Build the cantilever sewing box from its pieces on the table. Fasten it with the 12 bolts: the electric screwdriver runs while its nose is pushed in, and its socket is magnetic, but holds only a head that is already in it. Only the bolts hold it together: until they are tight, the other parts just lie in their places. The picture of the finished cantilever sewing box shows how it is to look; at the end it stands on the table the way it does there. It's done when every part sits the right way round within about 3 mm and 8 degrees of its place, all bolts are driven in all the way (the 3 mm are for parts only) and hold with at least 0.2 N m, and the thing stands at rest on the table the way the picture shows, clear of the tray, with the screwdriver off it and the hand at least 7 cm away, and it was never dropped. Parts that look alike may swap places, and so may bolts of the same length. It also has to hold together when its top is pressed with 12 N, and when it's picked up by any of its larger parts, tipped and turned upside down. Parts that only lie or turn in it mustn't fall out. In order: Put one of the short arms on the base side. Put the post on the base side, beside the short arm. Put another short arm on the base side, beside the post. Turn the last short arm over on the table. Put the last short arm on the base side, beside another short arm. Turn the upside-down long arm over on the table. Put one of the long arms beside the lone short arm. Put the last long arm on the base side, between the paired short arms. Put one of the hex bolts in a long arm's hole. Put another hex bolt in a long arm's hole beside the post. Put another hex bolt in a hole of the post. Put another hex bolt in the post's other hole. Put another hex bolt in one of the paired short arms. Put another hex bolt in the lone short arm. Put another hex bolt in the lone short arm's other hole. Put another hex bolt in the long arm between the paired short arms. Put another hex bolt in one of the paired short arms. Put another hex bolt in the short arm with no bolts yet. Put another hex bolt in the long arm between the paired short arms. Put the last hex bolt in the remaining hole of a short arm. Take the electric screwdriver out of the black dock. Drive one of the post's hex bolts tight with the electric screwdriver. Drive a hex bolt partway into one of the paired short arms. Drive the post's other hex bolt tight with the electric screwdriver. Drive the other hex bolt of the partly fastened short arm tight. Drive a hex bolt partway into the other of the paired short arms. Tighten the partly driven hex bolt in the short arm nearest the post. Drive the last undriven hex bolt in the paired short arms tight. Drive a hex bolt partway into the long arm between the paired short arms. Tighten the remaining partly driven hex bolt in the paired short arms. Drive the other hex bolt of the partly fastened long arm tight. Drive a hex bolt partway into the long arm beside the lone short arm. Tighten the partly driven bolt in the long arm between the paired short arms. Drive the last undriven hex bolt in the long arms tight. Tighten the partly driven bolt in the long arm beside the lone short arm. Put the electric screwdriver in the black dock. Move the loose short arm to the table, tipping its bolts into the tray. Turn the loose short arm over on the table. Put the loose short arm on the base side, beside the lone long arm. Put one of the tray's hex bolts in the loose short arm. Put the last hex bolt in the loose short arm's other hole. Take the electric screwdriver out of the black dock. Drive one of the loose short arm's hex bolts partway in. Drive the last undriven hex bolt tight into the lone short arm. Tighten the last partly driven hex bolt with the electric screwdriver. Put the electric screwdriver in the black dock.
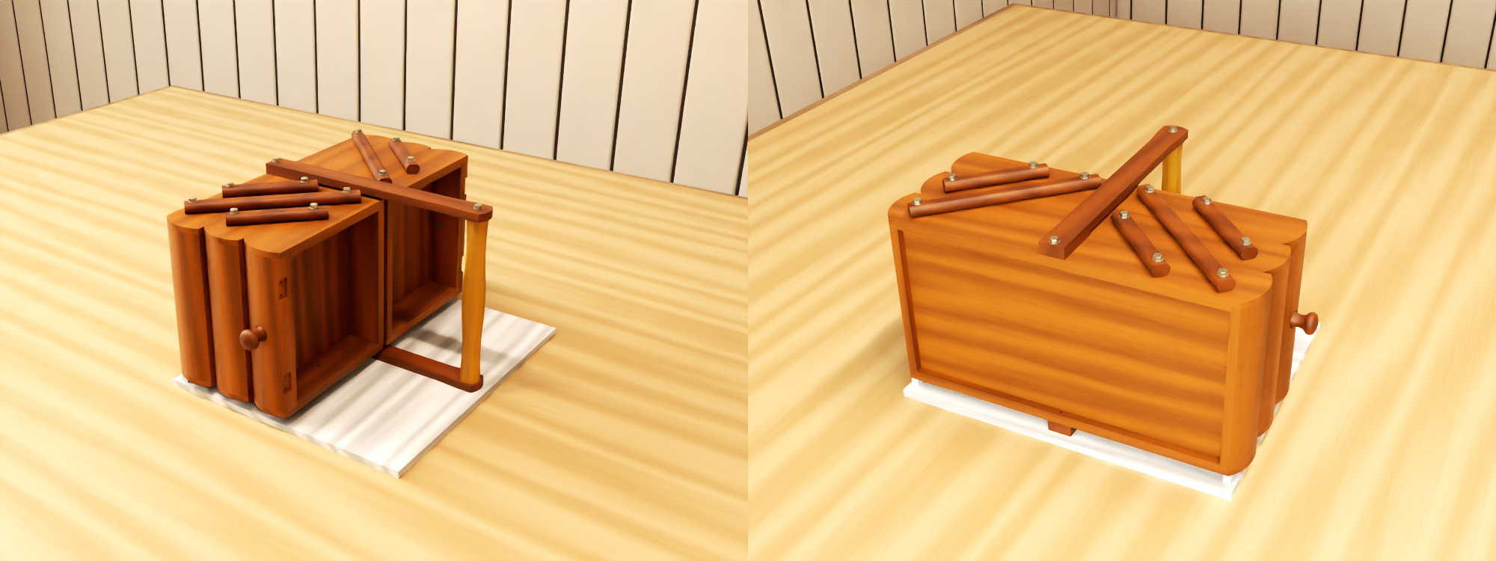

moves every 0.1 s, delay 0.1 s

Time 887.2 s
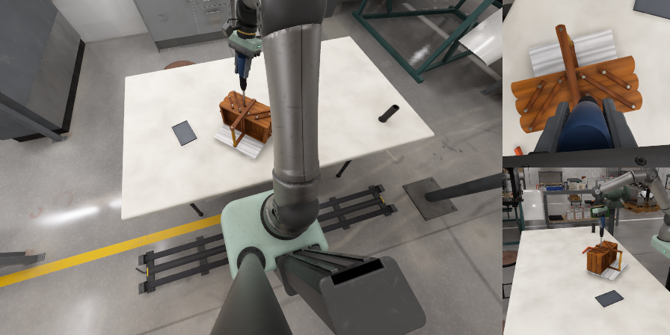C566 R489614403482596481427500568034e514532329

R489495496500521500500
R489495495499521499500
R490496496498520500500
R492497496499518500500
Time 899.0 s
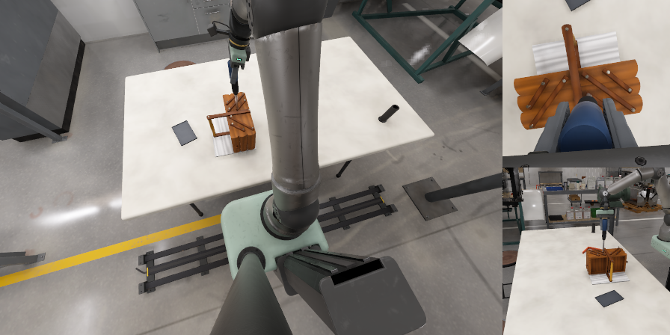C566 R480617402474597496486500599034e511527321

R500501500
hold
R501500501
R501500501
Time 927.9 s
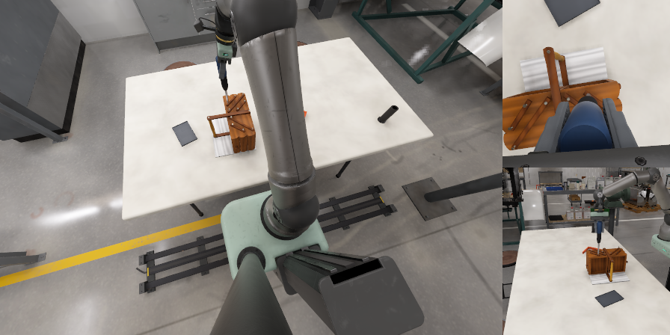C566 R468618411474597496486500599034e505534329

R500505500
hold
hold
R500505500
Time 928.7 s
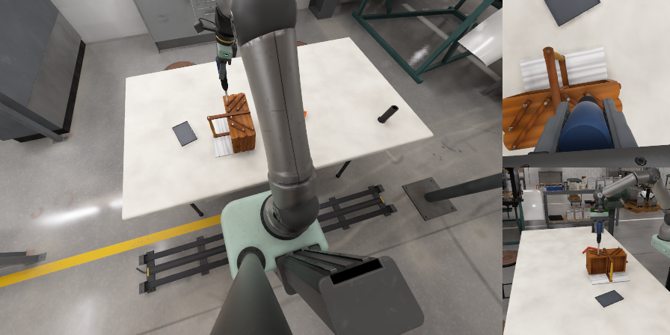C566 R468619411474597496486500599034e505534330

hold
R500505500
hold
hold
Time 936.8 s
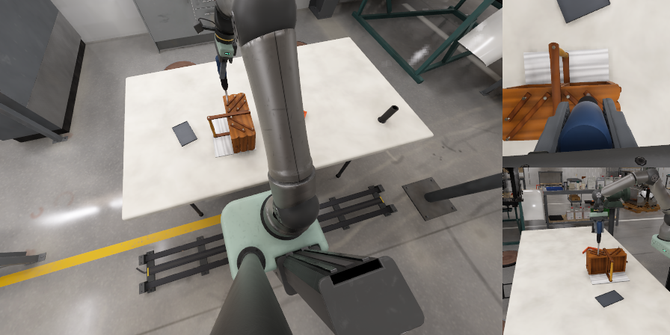C566 R468618411475597493475501597034e505535331

hold
hold
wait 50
R501495499500501501500
R502489497500502501500
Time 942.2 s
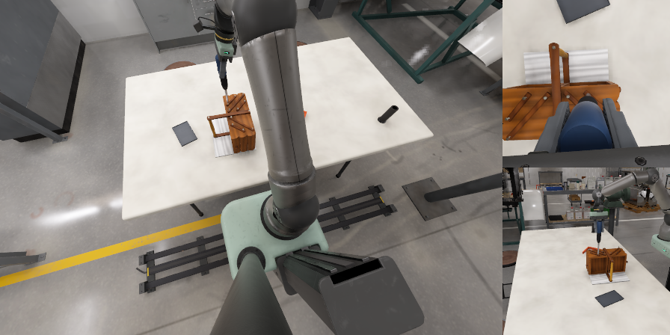C566 R468617410474596493475500597034e505535330

R505488492500504500500
R507493486500506500500
R508498485500506500500
R507500488500505500500
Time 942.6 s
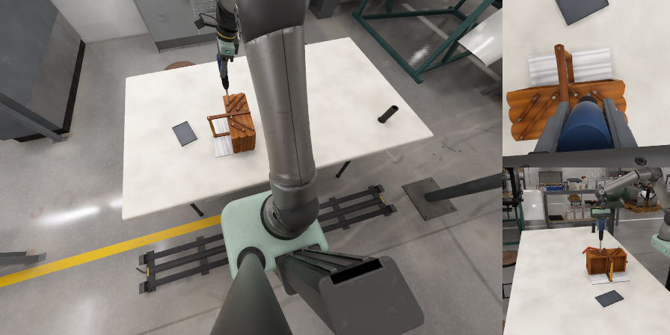C566 R471614406474596495483500598034e507530325

R504501493499505500500
R502502496
R501502498500502500500
R500501499
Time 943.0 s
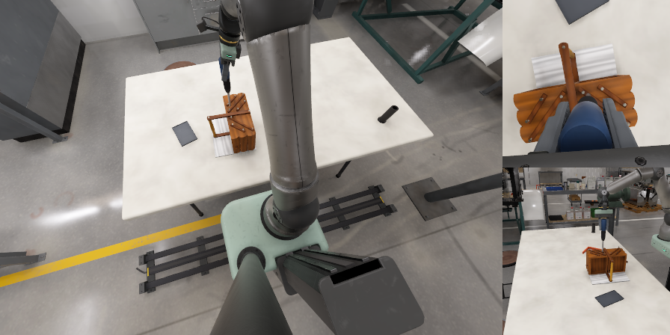C566 R472615403473596496488501599034e508529323

R500500500
hold
hold
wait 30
R500500498
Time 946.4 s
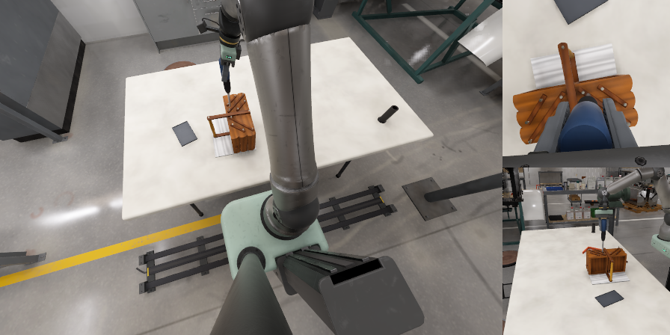C566 R472616403473596496488501599034e508529323

R499500496
R499499495
R499499496
R499500496
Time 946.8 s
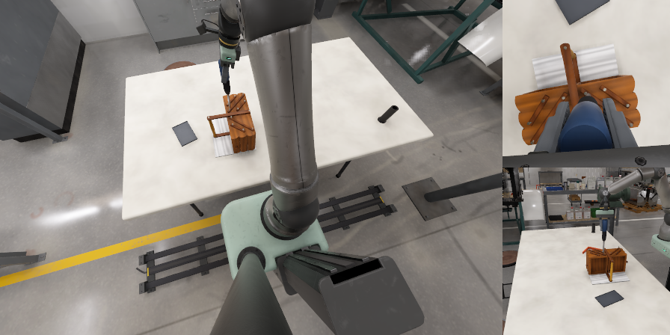C566 R472616402473596496488501599034e508528321

R499500496
R499499497
R499499498
hold
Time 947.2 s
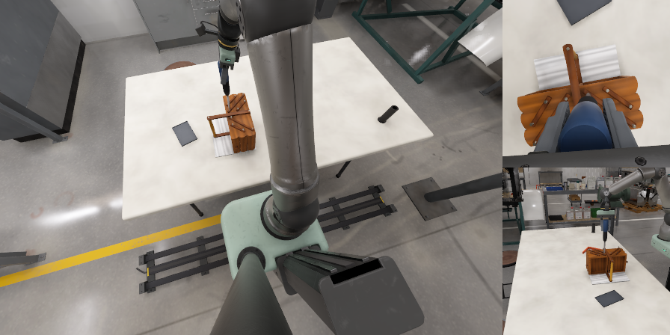C566 R471616400473596496488501599034e508528321

hold
R500498500
hold
hold
hold
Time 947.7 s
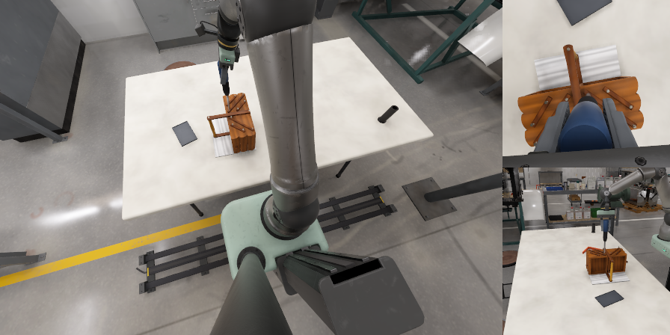C566 R471616400473596496488501599034e508527320

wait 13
R500499500
R499499501
hold
hold
hold
hold
hold
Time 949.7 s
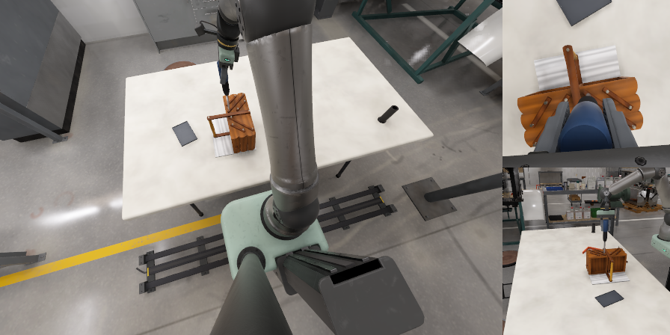C566 R471616401473596496488501599034e508528321

hold
hold
hold
hold
hold
hold
hold
hold
hold
hold
hold
R500499499
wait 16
R500500500
R500502500e501505500
R501504500
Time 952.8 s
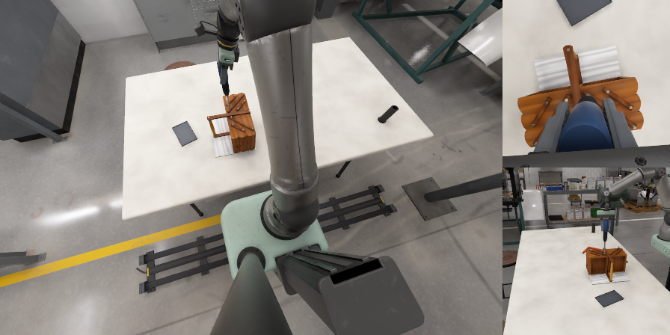C566 R471616400473596496488501599034e508528321

hold
hold
R500499500
hold
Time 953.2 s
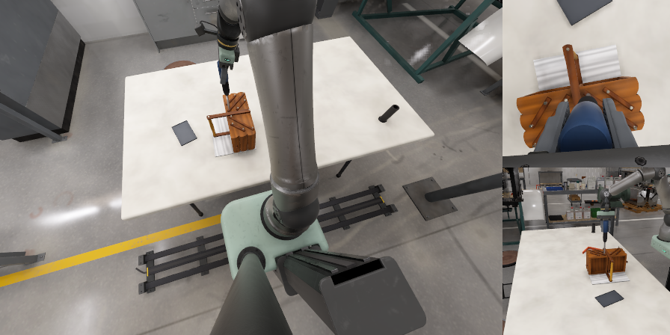C566 R471616400473596496488501599034e508528321

hold
hold
hold
hold
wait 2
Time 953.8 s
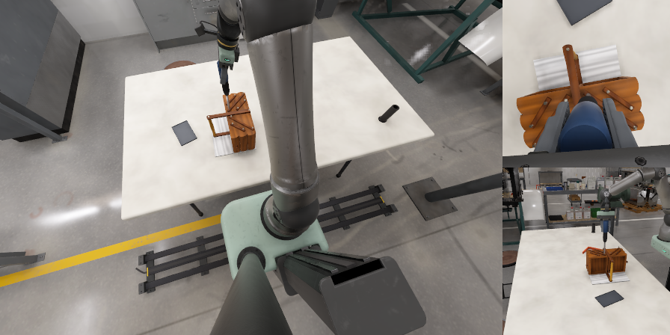C566 R471616400473596496488501599034e508528321

hold
hold
hold
hold
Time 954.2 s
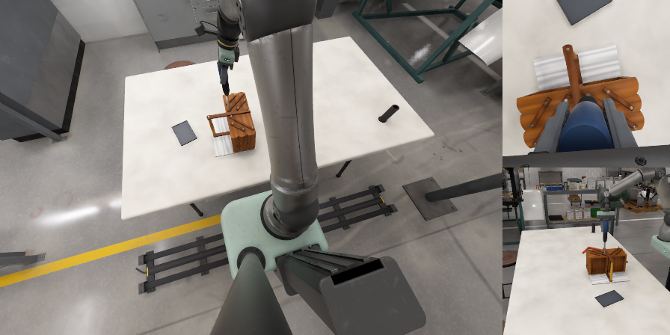C566 R471616400473596496488501599034e508528321

hold
hold
hold
hold
hold
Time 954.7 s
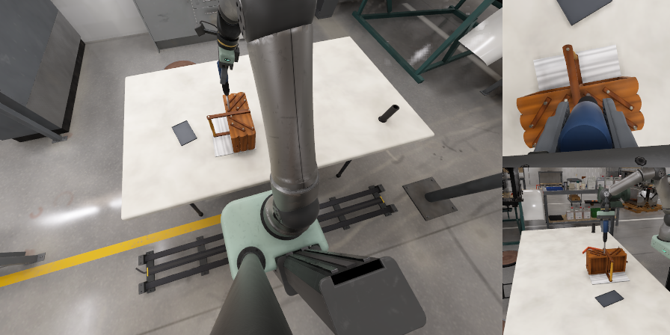C566 R471616400473596496488501599034e508528321

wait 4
R500501500
R500503500
R500505500
hold
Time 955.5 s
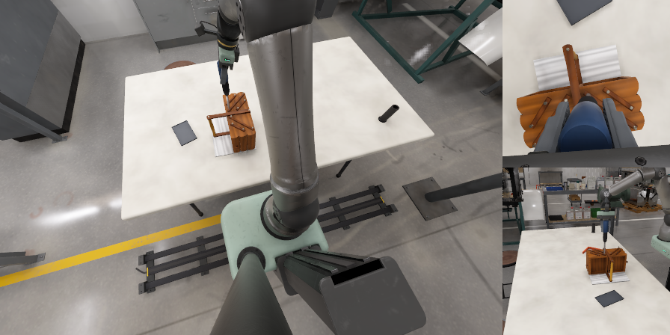C566 R471617401473596496488501599034e508528321

hold
R500504500
hold
hold
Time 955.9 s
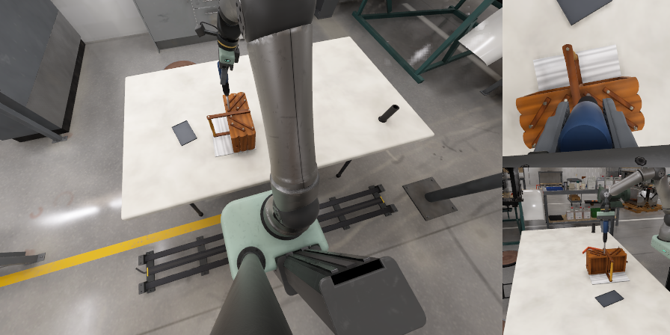C566 R471617401473596496488501599034e508528321

hold
R500504500
hold
hold
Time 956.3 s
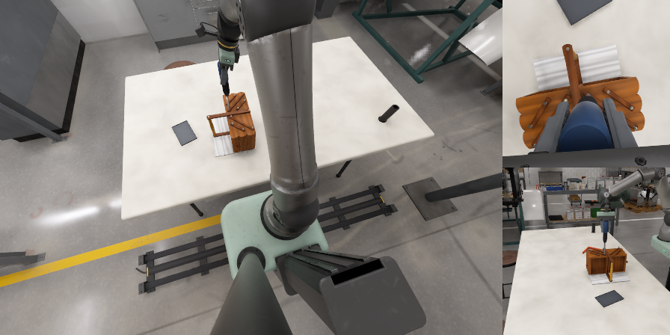C566 R471617401473596496488501599034e508528321

R500504500
hold
R500505500
hold
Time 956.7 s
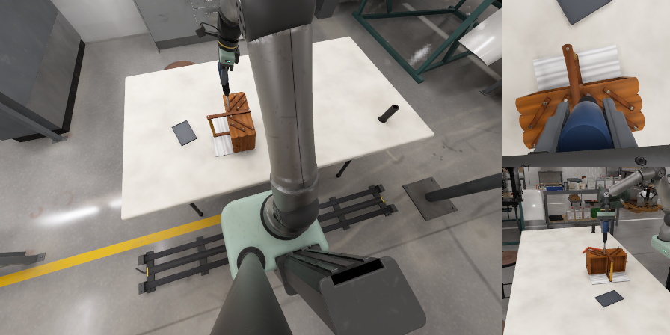C566 R471617401473596496488501599034e508528321

hold
hold
hold
hold
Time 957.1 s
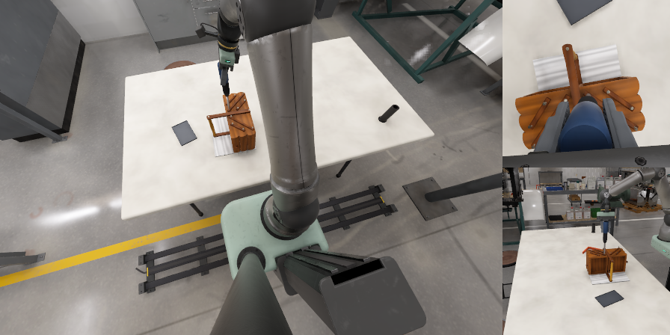C566 R471617401473596496488501599034e508528321

hold
hold
hold
hold
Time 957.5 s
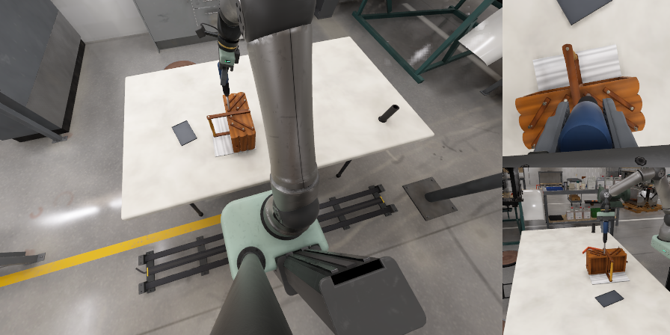C566 R471617401473596496488501599034e508528321

hold
hold
hold
hold
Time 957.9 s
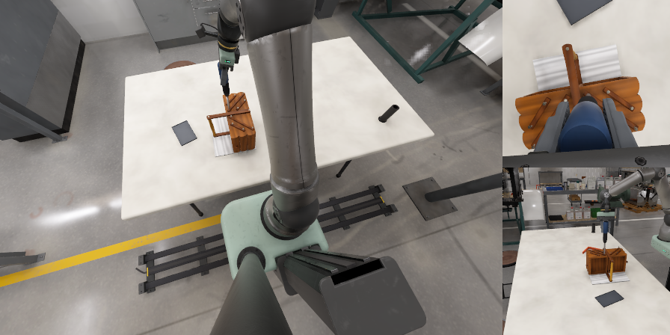C566 R471617401473596496488501599034e508528321

hold
hold
hold
hold
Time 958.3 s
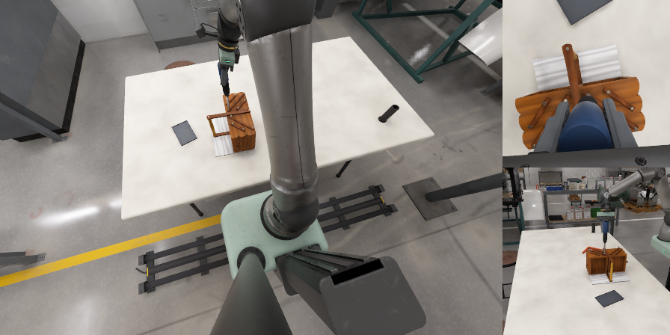C566 R471618401473596496488501599034e508528321

R500500500
R500495500e499494500
R500491500e499489501
R500490500
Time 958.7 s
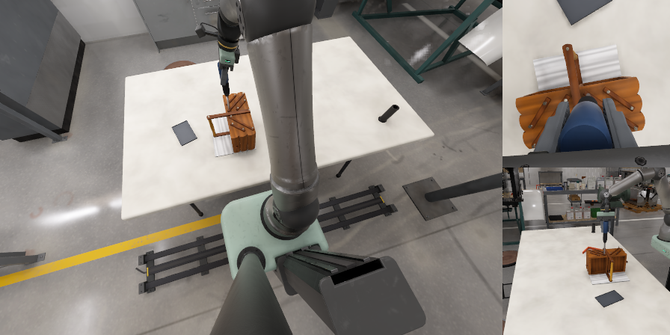C566 R471618400473596496488501599034e508528321

R500496499
hold
hold
hold
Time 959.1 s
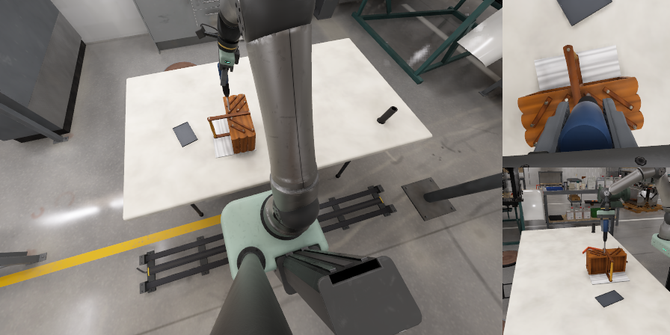C566 R471618400473596496488501599034e508528321

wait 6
R502496504
R504492508
R507492516
R510495524
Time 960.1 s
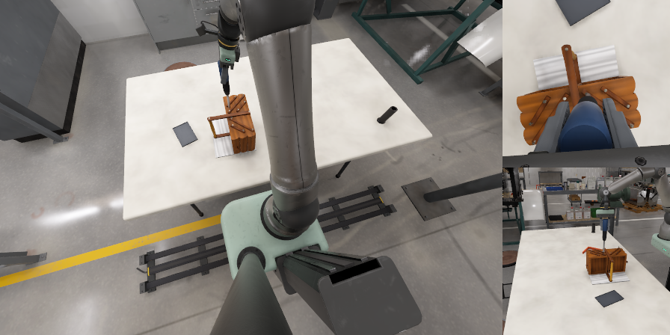C566 R472615404473596496488501599034e508529323

R510498526
R509499523
R508500519
R506501517
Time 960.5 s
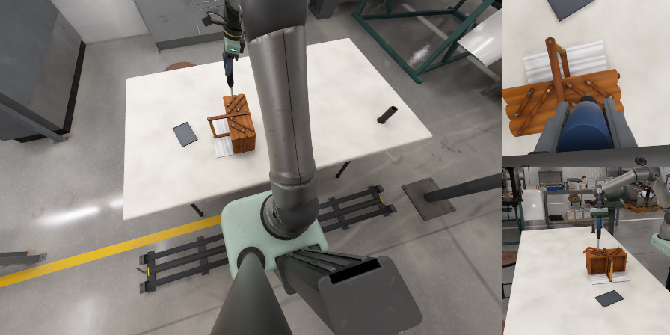C566 R476615413473596496488501599034e508534331

R505501513
R504500510
R504501509
R503501508
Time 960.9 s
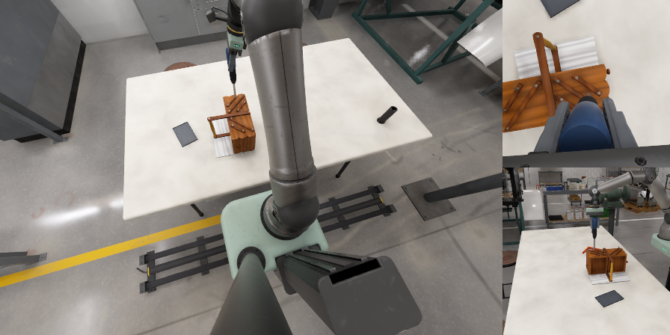C566 R478616420473596496488501599034e508538335

R502502505
R501502504
R500502502
R500502500
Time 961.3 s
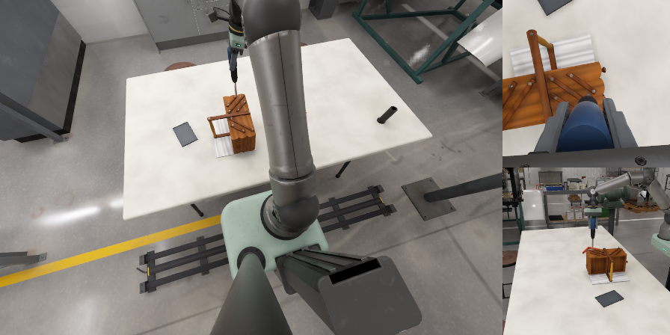C566 R479617421473596496488501599034e508539337

R500501499
R500501500
hold
hold
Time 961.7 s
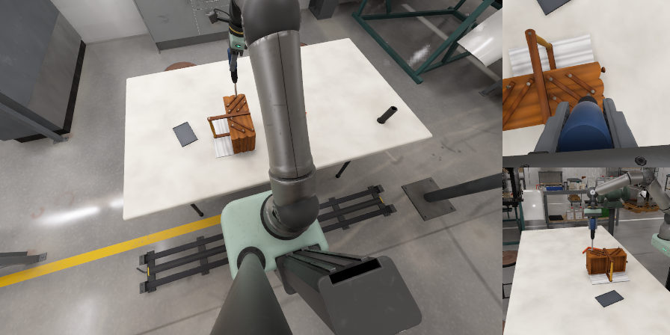C566 R479618421473596496488501599034e508539337

R500499500
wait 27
R500499501
R499500502
R498500503
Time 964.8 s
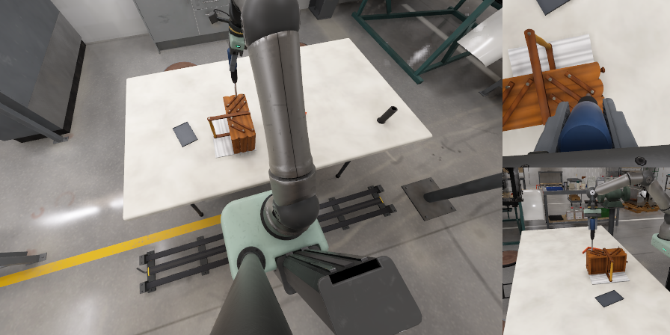C566 R478618422473596496488501599034e508540337

R497500503
R497500503
R498500502
R499500502
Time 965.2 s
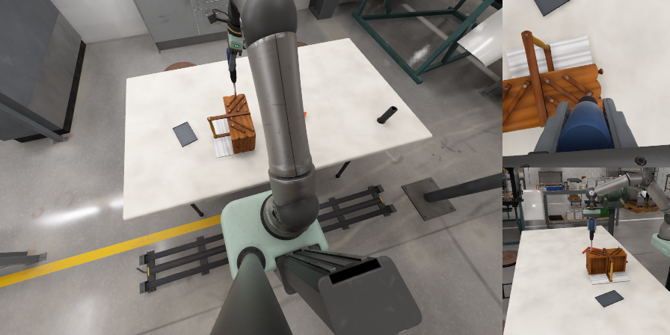C566 R477619423473596496488501599034e508541338

R499499501
R499499501
hold
hold
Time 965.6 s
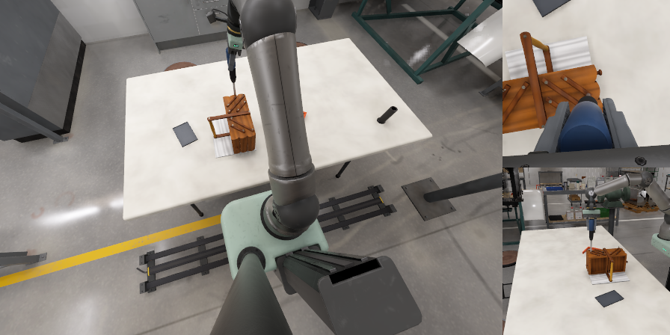C566 R477619424473596496488501599034e507542339

hold
hold
hold
hold
hold
hold
hold
hold
hold
hold
hold
hold
hold
hold
hold
hold
R499499499
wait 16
R501499501
hold
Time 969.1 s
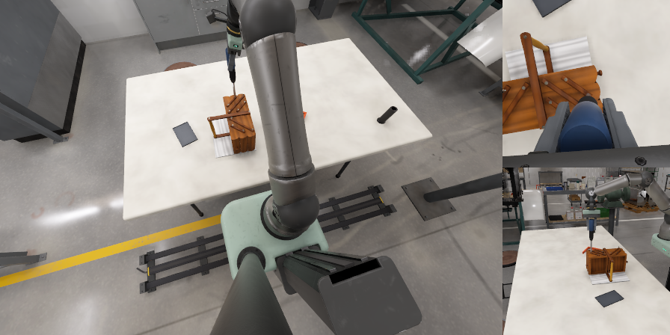C566 R477619423473596496488501599034e507542339

hold
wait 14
R500500500
R500504500
R500507500e500507500
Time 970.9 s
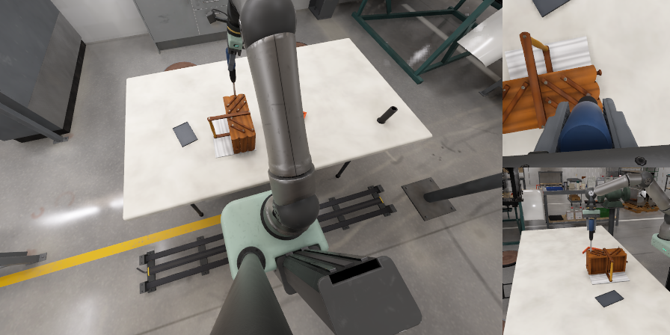C566 R477620424473596496488501599034e507542339

R500506499
hold
hold
hold
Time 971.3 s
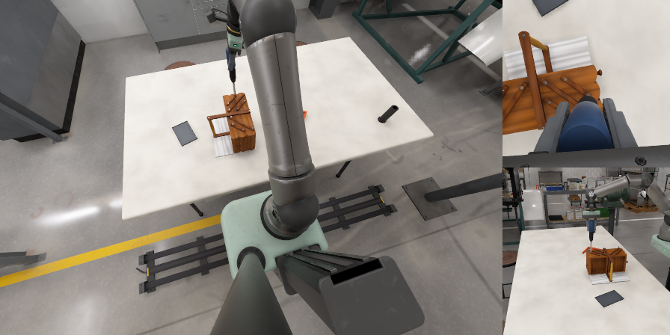C566 R477619424473596496488500599034e507542339

hold
hold
hold
hold
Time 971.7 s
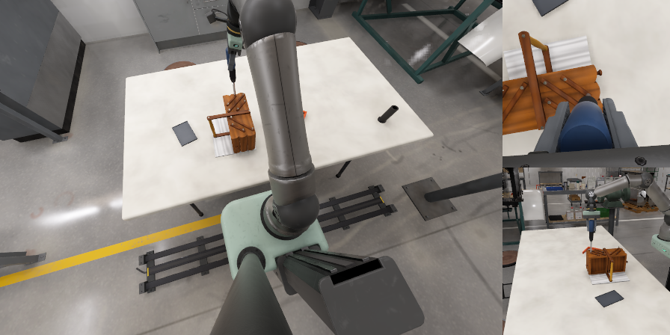C566 R477619424473596496488500599034e507542339

hold
hold
hold
hold
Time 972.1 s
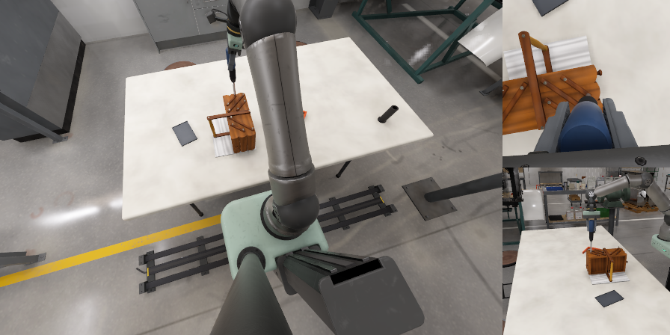C566 R477619424473596496488500599034e507542339

hold
hold
hold
hold
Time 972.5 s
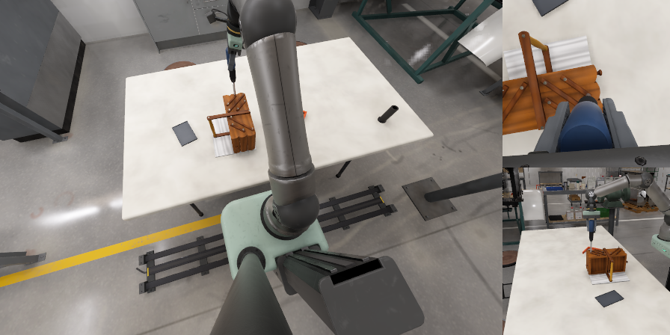C566 R477619424473596496488500599034e507542339

hold
hold
R500504500
hold
